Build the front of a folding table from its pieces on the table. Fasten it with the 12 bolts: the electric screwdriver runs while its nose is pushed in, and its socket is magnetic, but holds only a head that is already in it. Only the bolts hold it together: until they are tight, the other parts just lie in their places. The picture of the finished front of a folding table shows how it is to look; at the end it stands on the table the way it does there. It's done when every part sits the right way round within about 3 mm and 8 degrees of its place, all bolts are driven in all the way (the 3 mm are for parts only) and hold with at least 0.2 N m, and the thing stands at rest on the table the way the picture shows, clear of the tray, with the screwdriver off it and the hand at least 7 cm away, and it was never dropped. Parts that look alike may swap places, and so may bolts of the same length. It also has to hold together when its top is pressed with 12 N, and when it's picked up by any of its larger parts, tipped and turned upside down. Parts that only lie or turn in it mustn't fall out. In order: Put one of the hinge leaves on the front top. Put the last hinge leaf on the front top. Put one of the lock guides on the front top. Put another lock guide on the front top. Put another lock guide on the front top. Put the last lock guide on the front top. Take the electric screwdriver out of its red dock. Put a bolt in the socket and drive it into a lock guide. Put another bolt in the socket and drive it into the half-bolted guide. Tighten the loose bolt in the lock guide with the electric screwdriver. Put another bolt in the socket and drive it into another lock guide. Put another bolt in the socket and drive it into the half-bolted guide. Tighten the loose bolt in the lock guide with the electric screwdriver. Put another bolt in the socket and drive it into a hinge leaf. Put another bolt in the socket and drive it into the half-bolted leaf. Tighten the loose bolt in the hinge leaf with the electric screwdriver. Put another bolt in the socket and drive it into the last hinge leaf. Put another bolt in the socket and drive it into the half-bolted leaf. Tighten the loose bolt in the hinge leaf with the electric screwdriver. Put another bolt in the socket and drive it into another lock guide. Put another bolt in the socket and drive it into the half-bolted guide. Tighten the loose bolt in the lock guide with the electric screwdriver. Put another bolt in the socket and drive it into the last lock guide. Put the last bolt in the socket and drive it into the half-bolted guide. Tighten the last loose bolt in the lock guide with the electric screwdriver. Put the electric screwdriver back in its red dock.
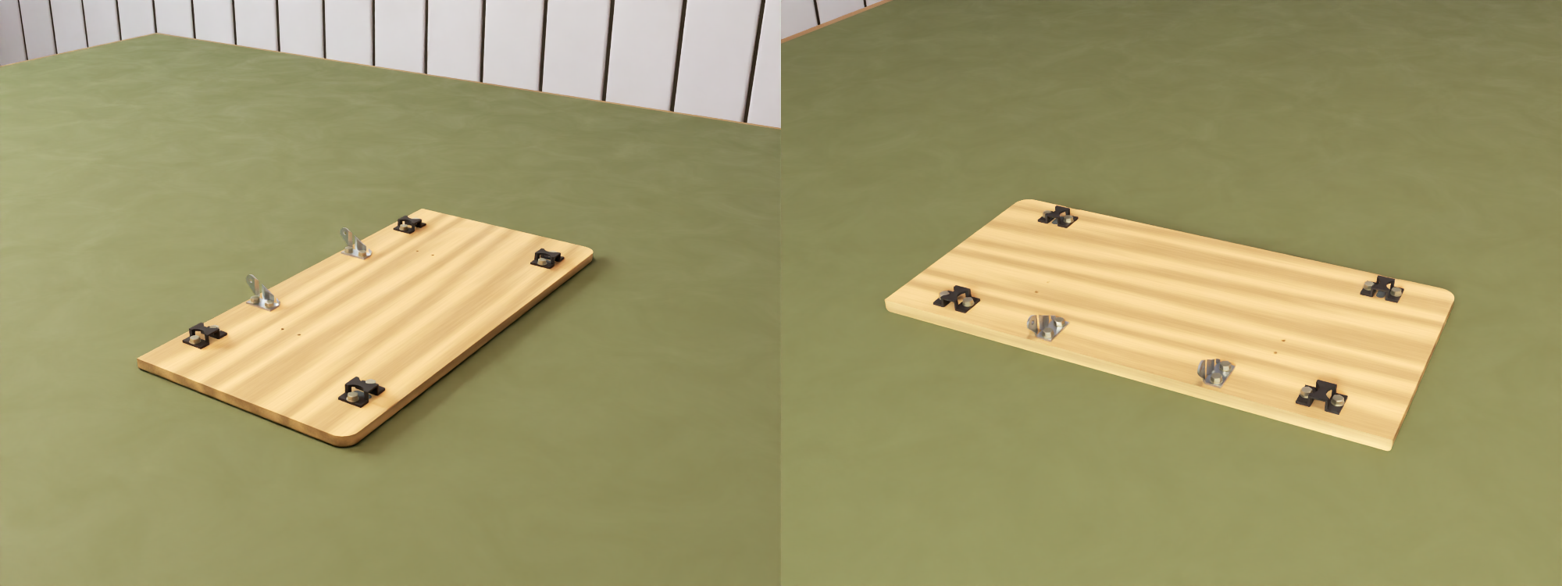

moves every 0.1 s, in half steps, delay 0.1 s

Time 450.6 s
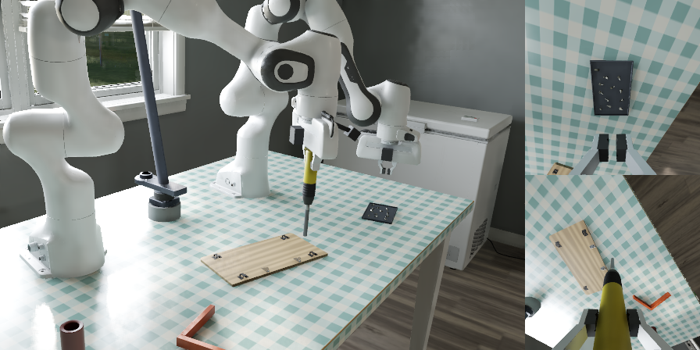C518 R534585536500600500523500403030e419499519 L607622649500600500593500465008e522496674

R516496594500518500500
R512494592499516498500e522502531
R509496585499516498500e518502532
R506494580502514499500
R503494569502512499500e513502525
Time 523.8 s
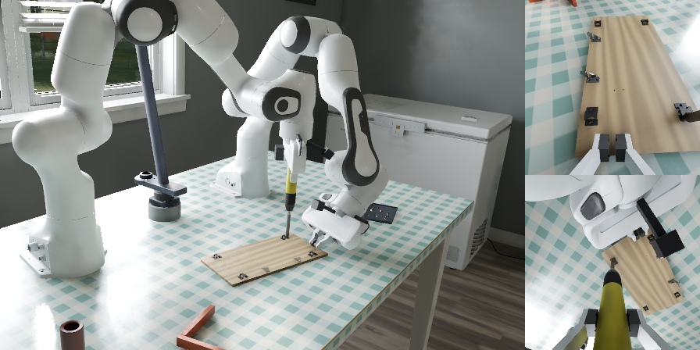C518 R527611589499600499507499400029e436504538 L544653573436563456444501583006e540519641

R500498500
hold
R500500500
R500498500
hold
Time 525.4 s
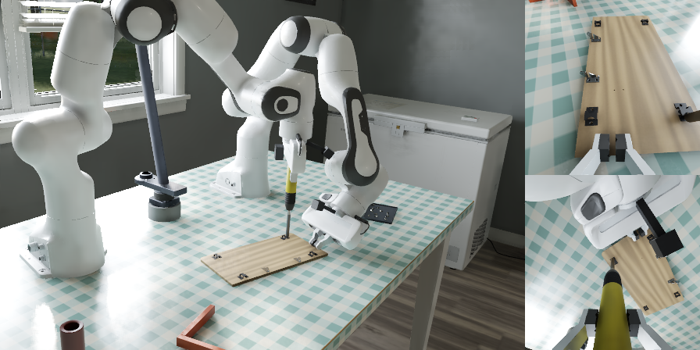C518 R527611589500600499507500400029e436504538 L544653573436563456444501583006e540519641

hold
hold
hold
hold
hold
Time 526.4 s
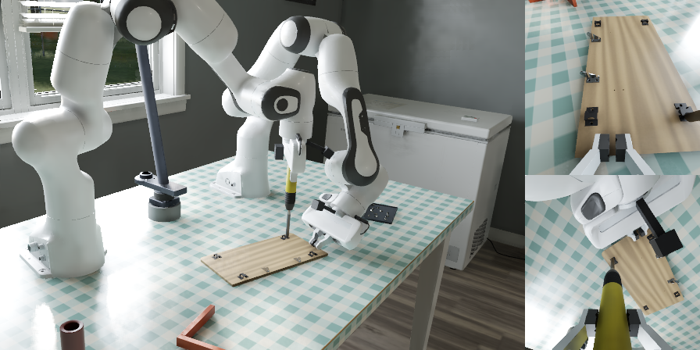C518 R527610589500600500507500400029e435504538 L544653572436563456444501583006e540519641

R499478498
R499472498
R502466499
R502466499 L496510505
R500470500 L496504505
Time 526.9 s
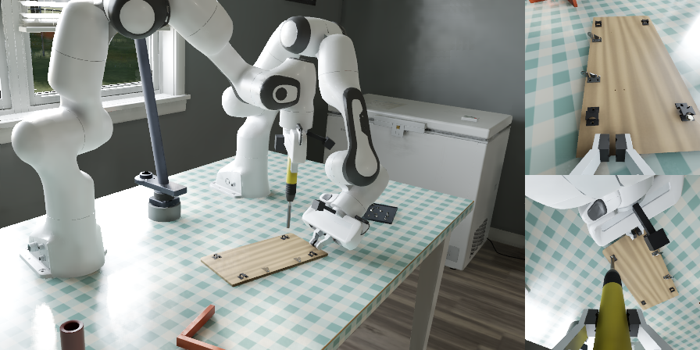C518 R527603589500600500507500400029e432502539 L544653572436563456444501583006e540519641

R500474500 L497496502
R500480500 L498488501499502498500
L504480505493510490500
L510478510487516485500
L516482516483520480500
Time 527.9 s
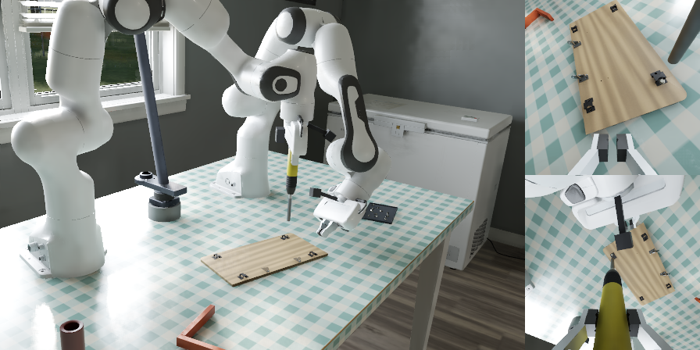C518 R527599589500600500507500400029e429500540 L549647579441570460472528592009e536513646

L521496522485526479500
L522498524485526479500
L524496522485526479500
L524496522486526481500
L522498524486528481500
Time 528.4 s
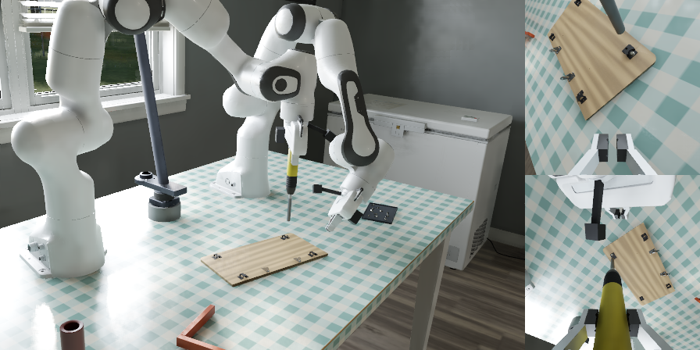C518 R527599589500600500507500400029e429500540 L555646585446576463502545589009e535510649

L522500524486528481500
L524500522486528481500
L522500524486528481500
L524498522488528479500
L524498522489530481500
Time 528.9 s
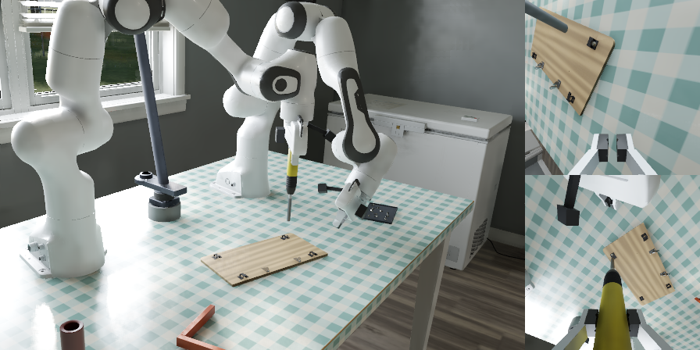C518 R527599589500600500507500400029e429500540 L561646592452581466533553578009e535509652

L522500524490530483500
L523500525489530481500
L525500524489530481500
L524500522490530483500
L524502522490530483500
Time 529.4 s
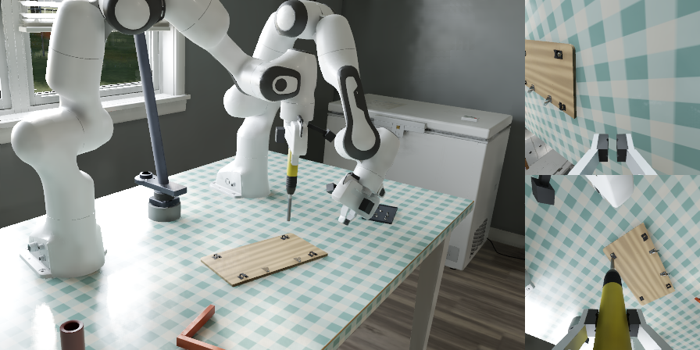C518 R527599589500600500507500400029e429500540 L568646598457585471562551559009e535507655

L524500522490532483500
L522500524491532484500
L522500524491532484500
L525500524491532484500
L524500522493532483500
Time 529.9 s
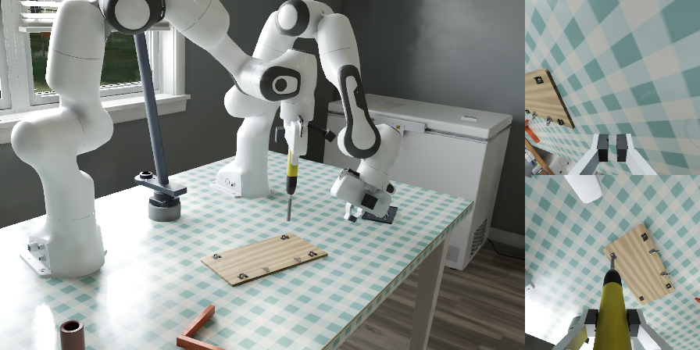C518 R527599589500600500507500400029e429500540 L573646603462589474582545535009e536507657

L524500522493532483500
L525502524493532483500
L526502526492532486500
L522502524494532485500
L522502524494534485500
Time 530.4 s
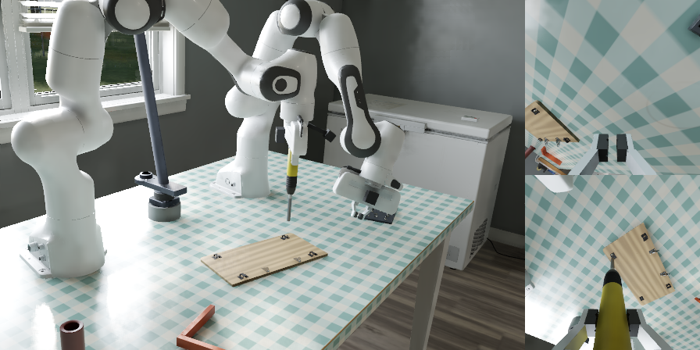C518 R527599589500600500507500400029e429500540 L580646610469593479595532502009e536506659

L522502524495534486500
L523502525495534486500
L521502522495534486500
L522502524497534485500
L522502524498534487500
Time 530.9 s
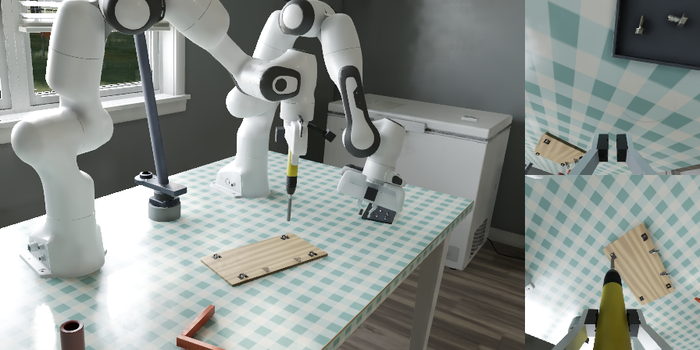C518 R527599589500600500507500400029e429500540 L586647617476595483593519470009e537506661

L522502524496534488500
L524502522496534488500
L524502522499534488500
L524502522499534488500
L524502522499536488500
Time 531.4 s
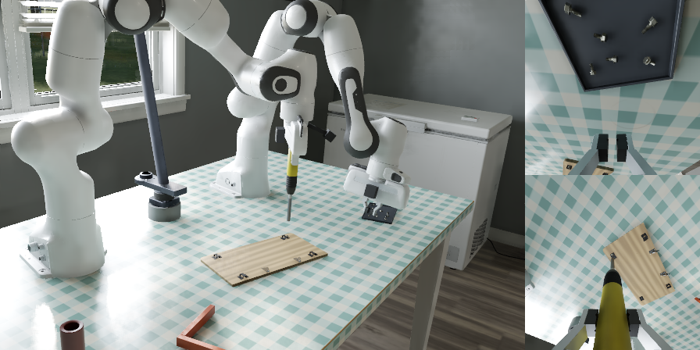C518 R527599589500600500507500400029e429500540 L591647622481597487582508443009e539506663

L522502524499536488500
L522500524499536488500
L523500525499534488500
L523502525502534489500
L522504524503536490500
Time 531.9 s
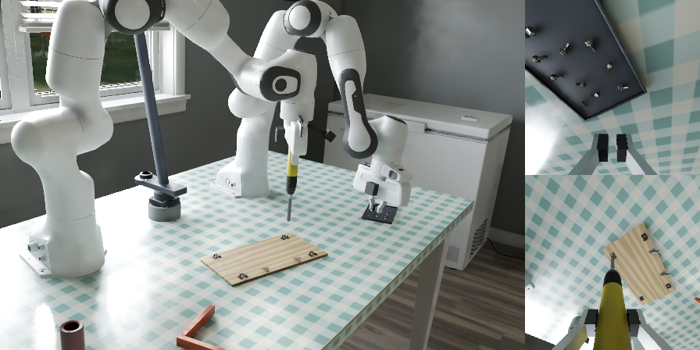C518 R527599589500600500507500400029e429500540 L598647629489599492556500417009e540506665

L524504522503536490500
L524506522501534492500
L524506522501534492500
L522506524503534490500
L520506520503532490500
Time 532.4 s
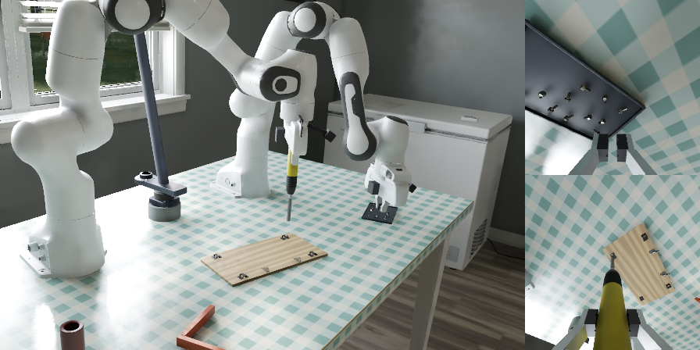C518 R527599589500600500507500400029e429500540 L604649635495600497526498403009e543508667

L514508517503528493500
L511510512502522496500
L507510507502514496500
L502510503502508499500
L500508500
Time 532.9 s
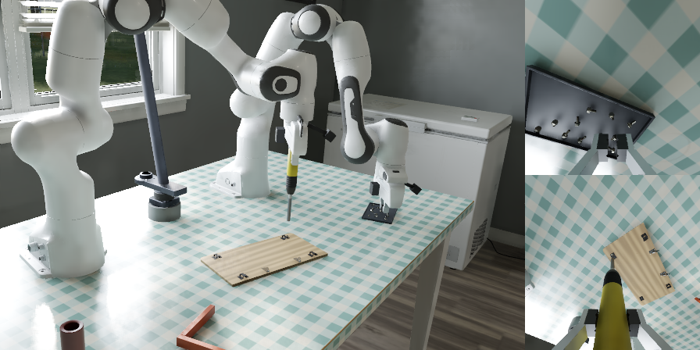C518 R527599589500600499507500400029e429500540 L607651639500600500505500400009e545509667

hold
hold
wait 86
L500502500500498500500
L502512499500494500500
L502524499500492500500
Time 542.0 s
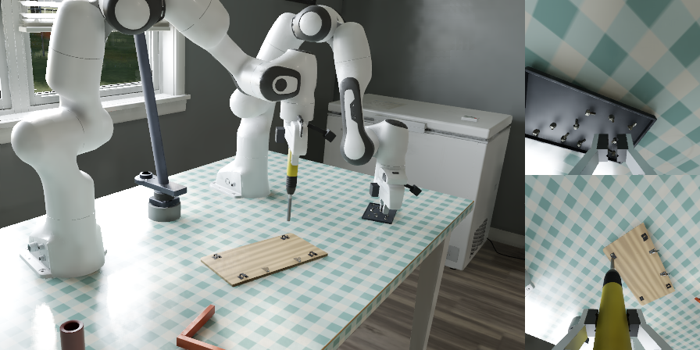C518 R527599589500600500507500400029e429500540 L607652639500600500505500400009e546510667

L503524500500492500500
L503512500
hold
hold
hold
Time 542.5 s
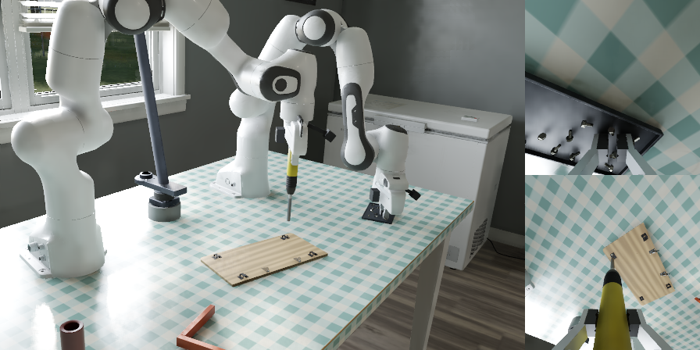C518 R527599589500600500507500400029e429500540 L608656639500600500510500401009e549513665

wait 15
L500502500
L500502500500500500497
L500502500
hold
hold
L500500500500500500497
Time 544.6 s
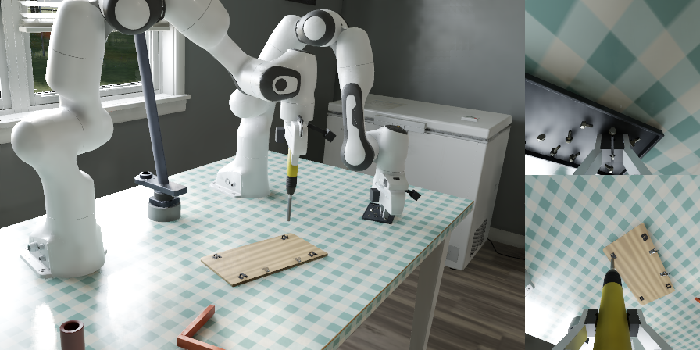C518 R527599589500600500507500400029e429500540 L608656639500600500510500401002e549513665

hold
hold
hold
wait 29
R502496499500502500500 L500498500
R503492498500506500500 L500494500
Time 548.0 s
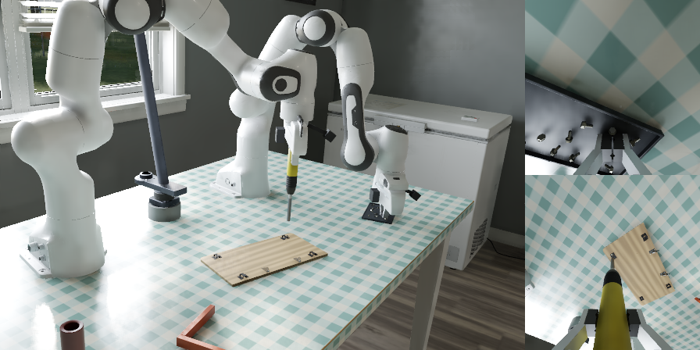C518 R527599589500600500507500400029e429500540 L608656639500600500510500401002e549513665

R507486493500510500500 L499486498500498500500
R512480489500516500500 L497482500498494501500
R517474483500522500500 L494480495498484504500
R519468479500526500500 L489482491497476510500
R521464475502530499500 L484482484497472512500
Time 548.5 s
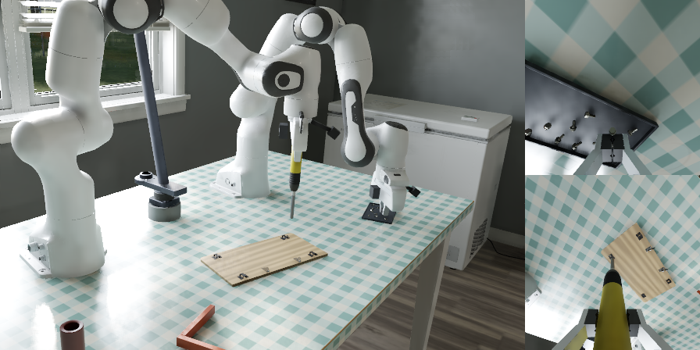C518 R529595586500600499495499400029e428500540 L607653638499600499516499401002e547510667

R523464471502534499500 L478486484497468512500
R522468472500534500500 L478486479497466512500
R519470479500528500500 L478488479498466514500
R516474484500522500500 L478490479498466514500
R512478486500518500500 L478490479498466514500
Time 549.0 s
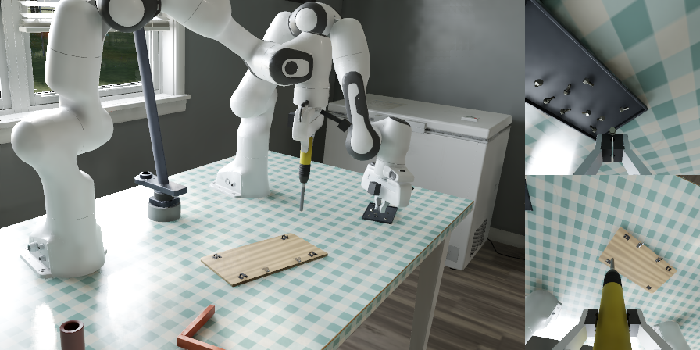C518 R534587580500600500469500405029e428500539 L602649634490599494541499409002e544508667

R510484490500514500500 L478490479499466516500
R505490494500508500500 L478492479499466516500
R502494496500504500500 L476492480502466516500
R502496499 L476492480502466516500
L476492480502468516500
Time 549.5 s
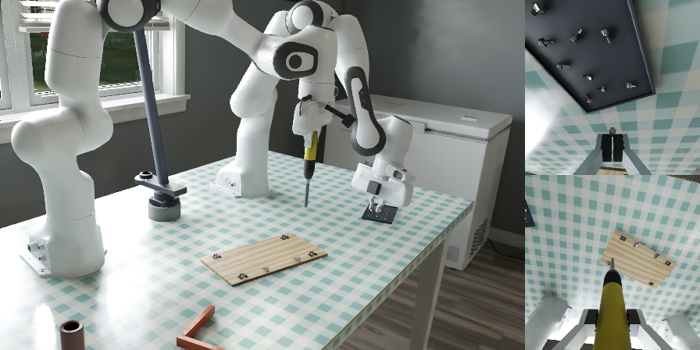C518 R537583577500600501456500410029e428500539 L596647628478597488570507429002e542507667

L476492480503468518500
L478492479504468516500
L476492478504468516500
L475492479504468516500
L475492479506468518500
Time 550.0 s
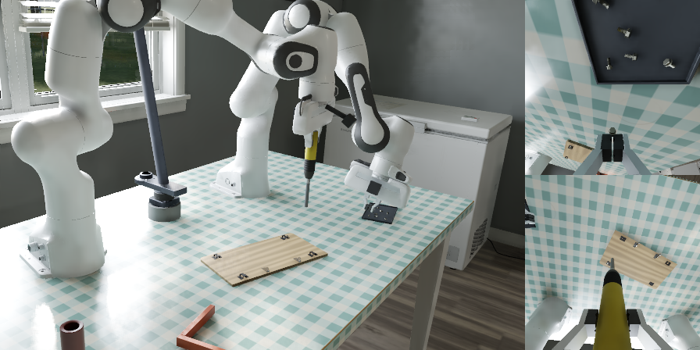C518 R537583577500600500456500410029e428500539 L589645623469593483586521454002e540506666

L475492479506470518500
L475494479507470520500
L476492478507470520500
L478494479507470520500
L478492479508470519500
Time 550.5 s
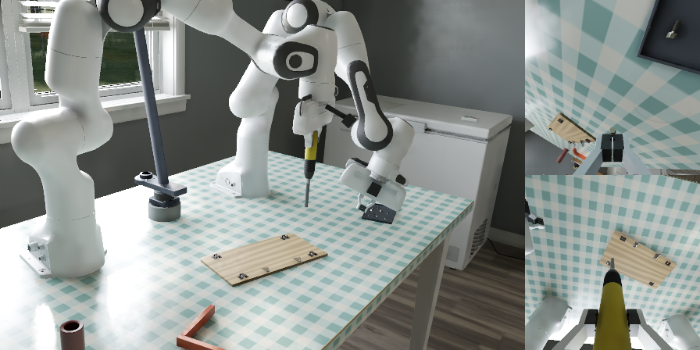C518 R537583577500600500456500410029e428500539 L583643617459588477591538482002e539506665

L475494479510470520500
L475492479510472520500
L476492480511472522500
L476492478511472522500
L478494479511472522500
